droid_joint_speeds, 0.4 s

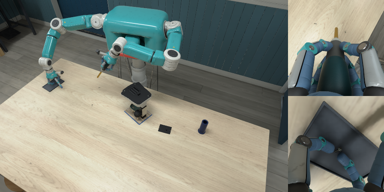R joints 22 83 -55 80 -90 55 -155, 338 -610 2, 0 0 -100, 91 -41 0, 12, tips 0 -13 111, 96 0 108, 0 12 111, -96 0 109. L joints 85 28 -61 104 -91 66 -18, 377 -92 319, 1 -57 -82, -34 -77 53, 22, tips 0 17 123, 16 0 123, 0 -19 122, -18 0 122. Torso joints 468. Base. Camera 1212 430 1079, -64 -21 -74, -29 96 -1

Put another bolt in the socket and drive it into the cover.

[0.00, -0.01, 0.00, -0.02, 0.00, 0.00, -0.01, 0.96, 0.000, 0.011, 0.001, 0.000, 0.000, 0.000, 0.000, -0.012, 0.000, 0.000, 0.000, 0.000, 0.00, 0.00, 0.00, 0.00, 0.00, 0.00, 0.00, 0.94, 0.000, 0.000, 0.000, 0.000, 0.000, -0.002, 0.000, 0.000, -0.002, 0.000, 0.000, 0.000, 0.000, 0.000, 0.000, 0.000]
